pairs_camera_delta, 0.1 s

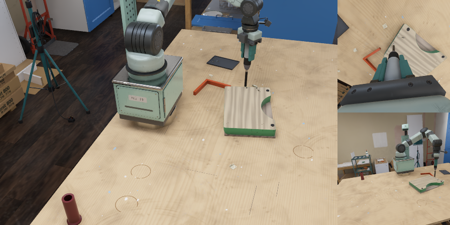R 341 -243 1650, 5 81 58, 59 45 -67, 32. Camera 1749, -5 -81 -58

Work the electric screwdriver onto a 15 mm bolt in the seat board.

position x=+5 y=-2 z=+3 grip=-32
